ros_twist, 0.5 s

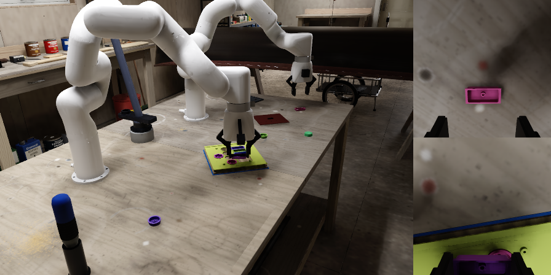R 492 -51 73, 0 0 -100, -85 -52 0, 52. L 478 666 101, 0 0 -100, 76 64 0, 61. Camera 950 -951 555, -50 77 -39, 85 53 -4

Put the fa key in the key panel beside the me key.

right_twist: {linear: {x: -0.023, y: 0.108, z: -0.032}, angular: {x: 0.00, y: 0.00, z: 0.34}}
right_gripper: {position: 0.044}
left_twist: {linear: {x: 0.000, y: 0.000, z: 0.000}, angular: {x: 0.00, y: 0.00, z: 0.00}}
left_gripper: {position: 0.061}
